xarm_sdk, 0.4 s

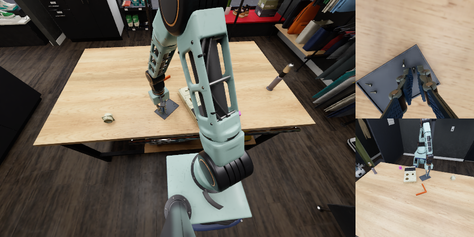R 422 188 787, -1 0 -100, -47 88 0, 11. Base. Camera -13 129 1427, 50 -5 -87, -9 -100 0
arm.set_servo_cartesian([421.9, 188.0, 786.9, 179.9, -0.4, -152.1])
arm.set_gripper_position(70)
base.move(0.0, 0.0, 0.0)

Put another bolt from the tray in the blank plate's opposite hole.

arm.set_servo_cartesian([422.6, 187.8, 781.4, 179.8, -0.3, -151.9])
base.move(0.0, 0.2, 0.0)
